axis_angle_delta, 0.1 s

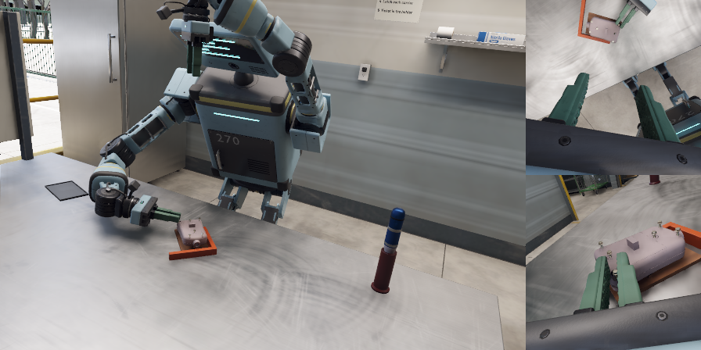R 489 -46 52, -31 94 -14, 95 31 0, 10. L 479 -8 491, 0 0 -100, -75 -66 0, 53. Base. Camera 1410 498 603, -90 -28 -35, -33 94 10

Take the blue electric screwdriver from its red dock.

right position: 0.2 -0.6 0.7; rotation: -0.73 -0.45 -0.51 0.1
left position: 1.5 1.7 -1.0; rotation: 0.07 -0.02 1.00 4.8
base: 0.0 0.0 0.0
